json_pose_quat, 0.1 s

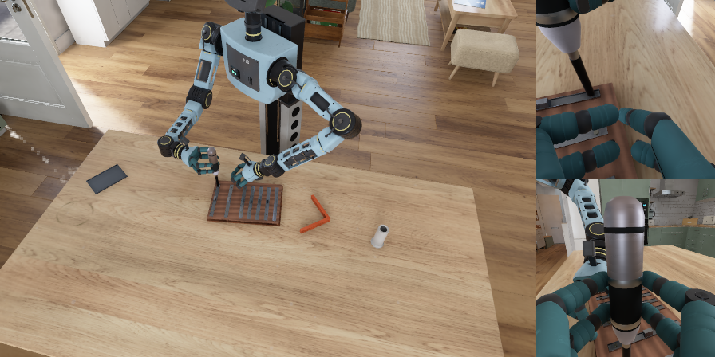R 433 169 166, -35 94 -1, 94 35 -1, 26, tips 19 -21 130, 19 21 130, -19 21 131, -19 -21 130. L 361 199 66, 35 -74 -58, -90 -43 0, 0, tips 1 0 132, 19 -13 105, -19 -13 106, -19 13 106. Base. Camera 895 972 1166, -44 -46 -77, -72 69 -1
{"right": {"position": [0.433, 0.169, 0.166], "rotation": [0.580, -0.406, -0.582, -0.400], "gripper": 0.026, "thumb": [0.019, -0.021, 0.130], "index": [0.019, 0.021, 0.130], "middle": [-0.019, 0.021, 0.131], "ring": [-0.019, -0.021, 0.130]}, "left": {"position": [0.361, 0.199, 0.066], "rotation": [0.245, 0.751, -0.474, 0.390], "gripper": 0.000, "thumb": [0.001, 0.000, 0.132], "index": [0.019, -0.013, 0.105], "middle": [-0.019, -0.013, 0.106], "ring": [-0.019, 0.013, 0.106]}, "base": [0.000, 0.000, 0.000]}

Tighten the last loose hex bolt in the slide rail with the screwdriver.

{"right": {"position": [0.433, 0.169, 0.163], "rotation": [0.580, -0.407, -0.583, -0.399], "gripper": 0.011, "thumb": [0.018, -0.001, 0.122], "index": [0.018, -0.010, 0.115], "middle": [-0.020, -0.010, 0.116], "ring": [-0.020, 0.011, 0.114]}, "left": {"position": [0.362, 0.199, 0.066]}}
